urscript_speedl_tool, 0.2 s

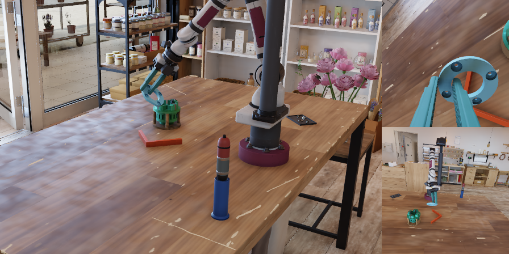R -144 475 1747, -58 80 14, 78 50 37, 22. Camera 665, 1 33 94, 100 -3 0

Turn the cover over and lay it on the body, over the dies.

speedl(in_tool([0.110, 0.049, 0.020, -0.13, -0.66, 0.28]), a=5)
rq_move(255)
